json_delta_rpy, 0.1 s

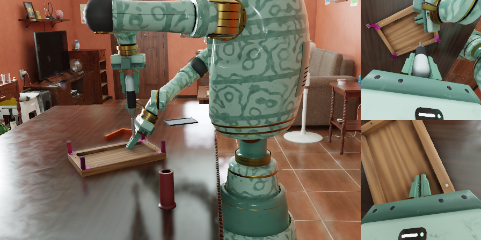R 463 64 26, 45 38 -81, 64 -77 -1, 4. L 402 140 263, 0 -2 -100, -95 -30 1, 32. Base. Camera -227 1250 483, 36 -90 -26, -93 -37 -3

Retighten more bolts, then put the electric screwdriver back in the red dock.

{"right": {"grip": 0.06}, "left": {"position": {"x": 19.3, "y": 8.9, "z": 0.2}, "grip": 0.21}}
